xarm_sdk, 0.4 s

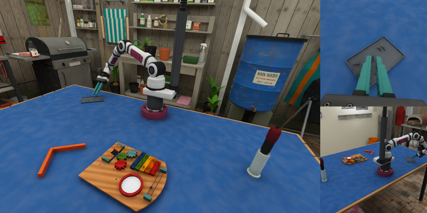R -9 -472 45, 74 -1 -67, -1 -100 0, 10. Camera 786 292 485, -85 -28 -46, -34 94 7
arm.set_servo_cartesian([-9.3, -472.1, 45.0, -179.8, -48.2, -0.7])
arm.set_gripper_position(108)

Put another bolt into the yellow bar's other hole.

arm.set_servo_cartesian([-12.8, -471.8, 30.8, -180.2, -55.0, -0.5])
